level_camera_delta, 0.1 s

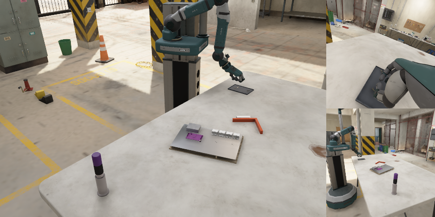R 484 766 1757, 26 93 27, 71 0 -71, 2, tips 17 35 107, 18 59 108, 6 44 74. Base. Camera 815, -2 48 88, 100 4 0

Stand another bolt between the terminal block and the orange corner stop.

R495508495500502500499t500500500i501500499m500500500 B500500500
